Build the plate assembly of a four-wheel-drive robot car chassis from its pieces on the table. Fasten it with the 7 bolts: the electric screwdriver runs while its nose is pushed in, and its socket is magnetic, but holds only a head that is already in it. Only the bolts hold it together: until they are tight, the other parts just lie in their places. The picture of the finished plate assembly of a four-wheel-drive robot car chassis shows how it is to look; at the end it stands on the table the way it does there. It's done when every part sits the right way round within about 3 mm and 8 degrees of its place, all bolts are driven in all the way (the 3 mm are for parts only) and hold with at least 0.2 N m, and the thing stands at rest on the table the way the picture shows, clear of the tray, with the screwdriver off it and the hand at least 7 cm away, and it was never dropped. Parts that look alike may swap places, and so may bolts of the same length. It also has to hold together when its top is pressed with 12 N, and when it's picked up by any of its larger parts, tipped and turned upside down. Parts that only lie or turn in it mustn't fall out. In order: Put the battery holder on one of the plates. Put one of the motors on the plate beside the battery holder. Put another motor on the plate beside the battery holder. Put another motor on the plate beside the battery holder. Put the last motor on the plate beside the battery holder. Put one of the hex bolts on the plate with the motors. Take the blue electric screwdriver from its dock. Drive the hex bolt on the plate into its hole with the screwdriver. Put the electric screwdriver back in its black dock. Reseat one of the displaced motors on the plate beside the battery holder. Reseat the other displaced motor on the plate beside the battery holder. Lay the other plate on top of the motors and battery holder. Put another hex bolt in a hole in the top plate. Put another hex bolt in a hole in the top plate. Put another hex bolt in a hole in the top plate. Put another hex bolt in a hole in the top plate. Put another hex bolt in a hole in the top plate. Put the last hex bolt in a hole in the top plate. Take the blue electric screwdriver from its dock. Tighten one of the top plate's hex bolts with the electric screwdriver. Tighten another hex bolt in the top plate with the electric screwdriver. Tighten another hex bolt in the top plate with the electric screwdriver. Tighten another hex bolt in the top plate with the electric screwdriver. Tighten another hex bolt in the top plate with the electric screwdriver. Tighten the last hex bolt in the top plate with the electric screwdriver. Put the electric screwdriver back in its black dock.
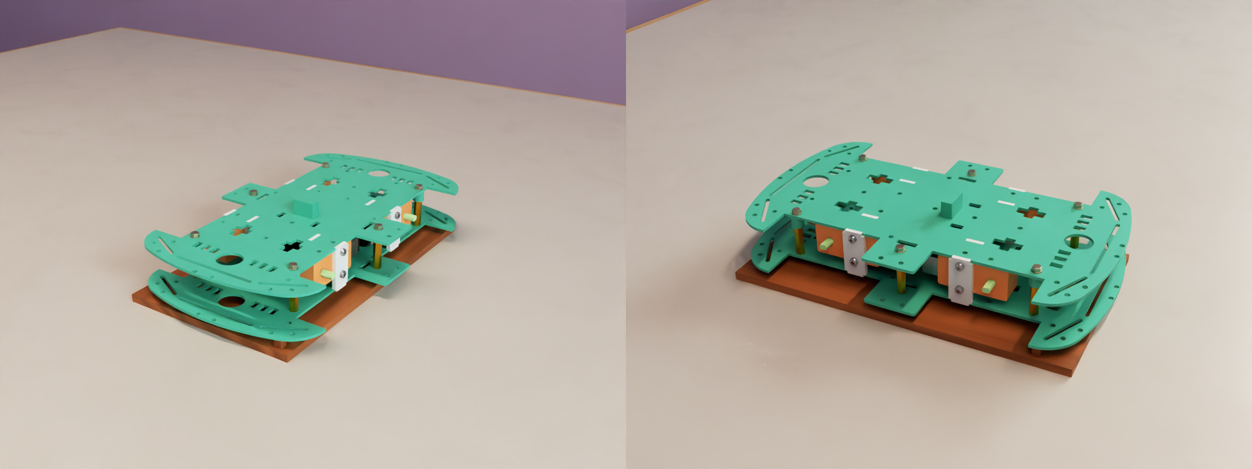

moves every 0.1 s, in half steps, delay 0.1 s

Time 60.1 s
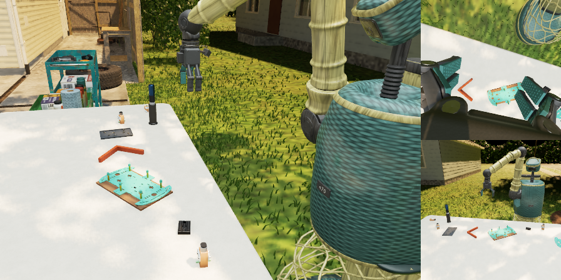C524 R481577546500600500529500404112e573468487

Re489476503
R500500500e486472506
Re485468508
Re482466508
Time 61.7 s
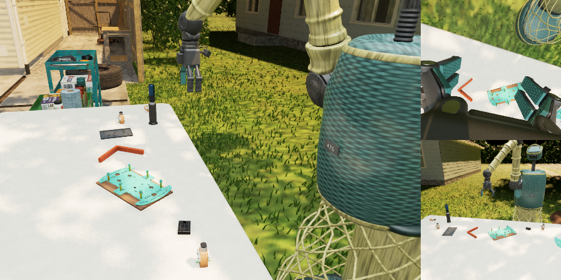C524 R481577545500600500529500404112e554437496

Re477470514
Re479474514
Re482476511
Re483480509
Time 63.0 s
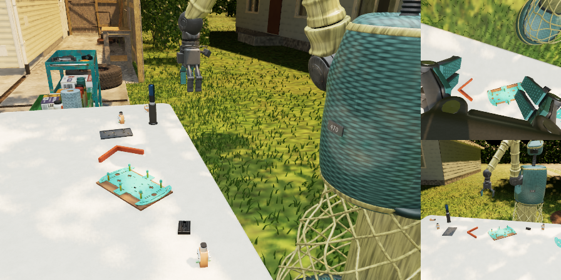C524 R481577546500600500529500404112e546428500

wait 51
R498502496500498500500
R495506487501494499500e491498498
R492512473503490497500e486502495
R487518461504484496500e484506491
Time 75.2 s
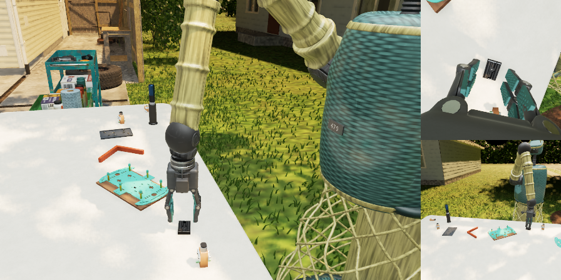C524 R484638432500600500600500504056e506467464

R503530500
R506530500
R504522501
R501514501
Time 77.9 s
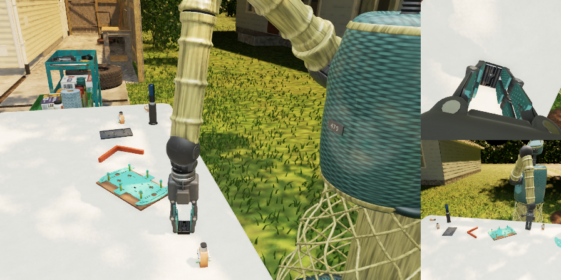C524 R484645432500600500600500504034e504472460

R499468501
R495456506500502500500
R482446519500508500500
R466444534500514500500
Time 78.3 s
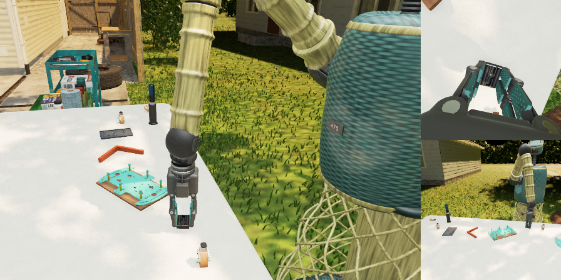C524 R483638433500600500600500502034e507465466

R450450549500520500500
R440462559500524500500
R437474569500528500500
R435482574501530499500
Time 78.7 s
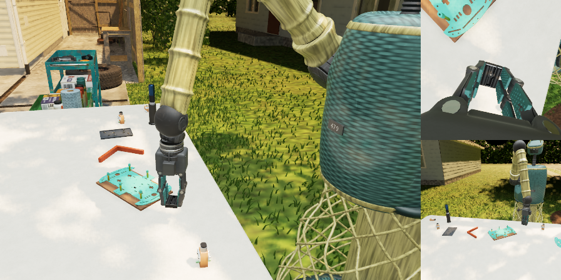C524 R472628444500600499599500487034e505460482

R434488575501530501500
R435496574501528501500
R435504574501528501500
R436508577500530500500
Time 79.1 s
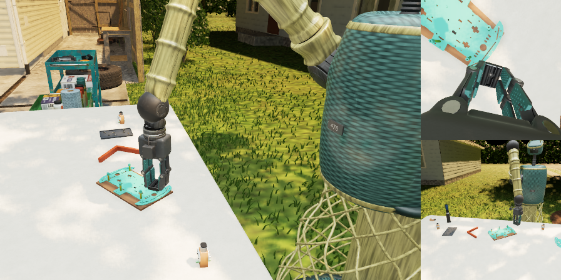C524 R460626458500600500595500468034e502461492

R434510578500530500500
R434512575501528501500
R439520569501526501500
R450528560501522501500
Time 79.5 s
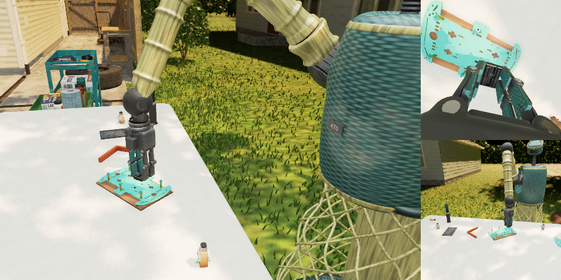C524 R444629477500600500584500446034e496467505

R465534544501516501500
R477536528501510501500
R491530510
R497520503
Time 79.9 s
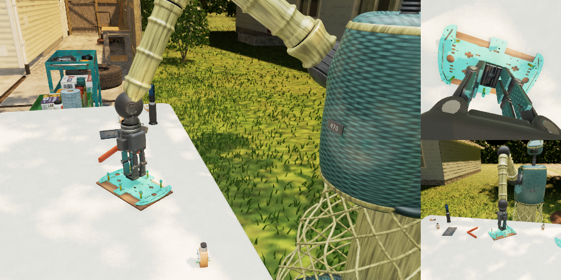C524 R437636486500600500578500437034e491474507

R500508500
hold
R501500499
hold
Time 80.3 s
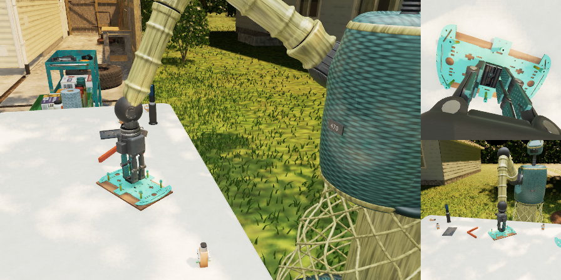C524 R437638486500600500578500437034e490475507

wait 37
R501504499
R501510499499500499500
R500512497
R500512497
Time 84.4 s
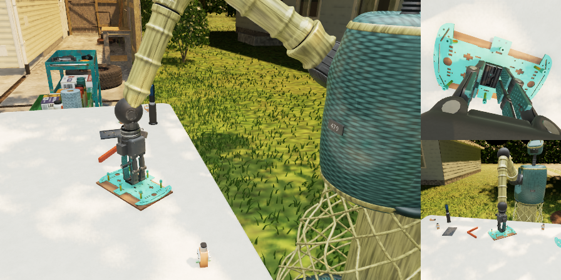C524 R437640485501600500578499437034e489476507

R500510497501500499500
R501506499
R501502499
hold
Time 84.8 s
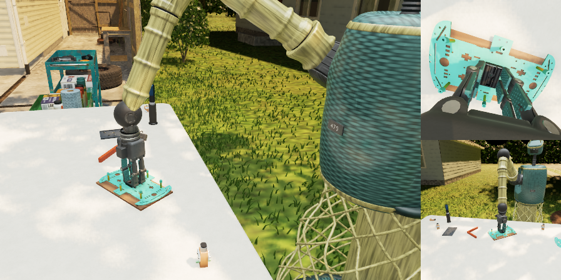C524 R437642485501600500578499437034e489477506

R500500500
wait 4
R501502499
hold
R500502500
hold
hold
R500502500
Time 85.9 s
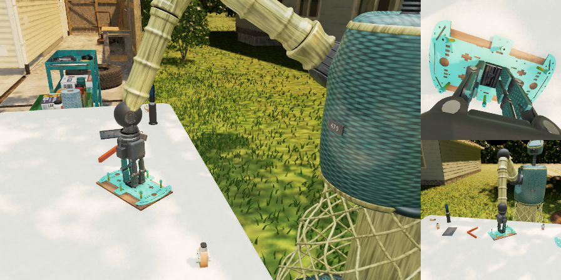C524 R437642485501600500578499437034e488478506

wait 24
R500502500500500500514
R503502500500500500511
R503500500
hold
hold
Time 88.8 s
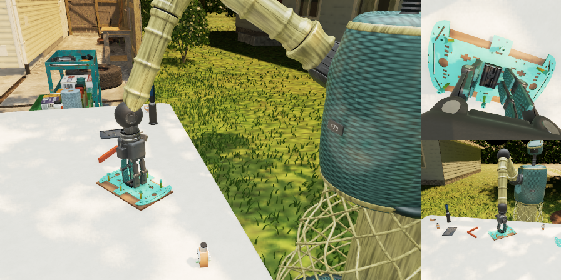C524 R437642485501600500578499437045e489478506

hold
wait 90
R499498499
R499492499
R500484500
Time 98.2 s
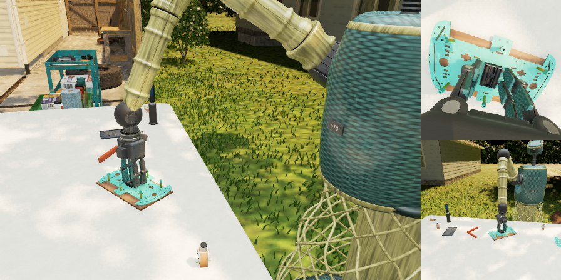C524 R437642485501600500578499437045e489478506

R500468500e513480515
R500454500
R500444500
R500444500
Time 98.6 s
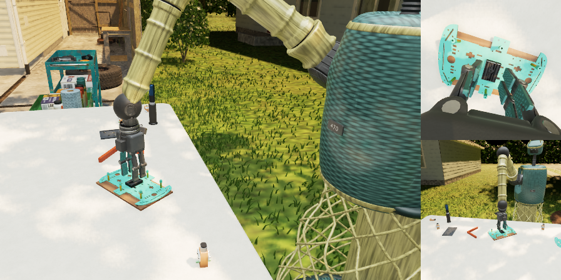C524 R437633485501600500578499437045e493471509

R501456499
R501472499
R500486500
hold
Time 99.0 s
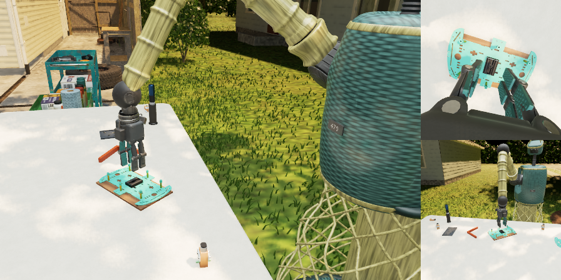C524 R437626485501600500578499437045e496467511

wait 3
B500500501
R501500490 B500500508
R497500470500496500500 B500500522
R494500441500492500500 B500500536
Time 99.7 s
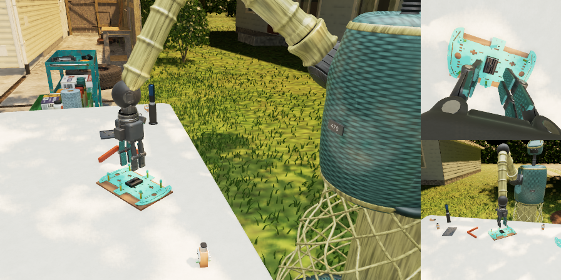C524 R436626481501600500579499439045e495467505

R495500422500488500500 B500500549
R502498421501488501500 B500500559
R507498427501490501500 B500500567
R508498437500492500500 B500500572
